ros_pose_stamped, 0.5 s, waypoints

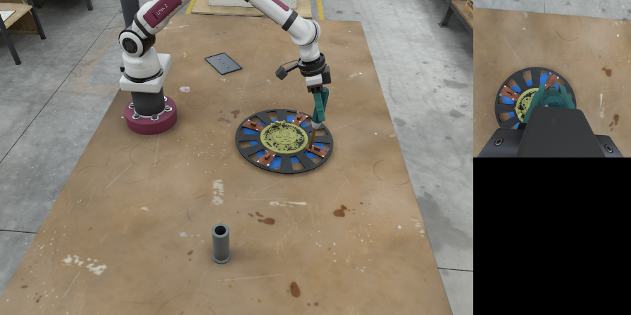R 538 -113 913, 30 -2 -95, -4 -100 1, 28. Camera 385 -996 1563, -7 72 -69, 100 10 0
pose: {position: {x: 0.5380, y: -0.1130, z: 0.9133}, orientation: {x: 0.988, y: -0.017, z: 0.153, w: 0.007}}
gripper: {position: 0.0279}

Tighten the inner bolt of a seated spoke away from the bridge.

pose: {position: {x: 0.5295, y: -0.1139, z: 0.9120}, orientation: {x: 0.984, y: -0.018, z: 0.175, w: 0.004}}
gripper: {position: 0.0000}
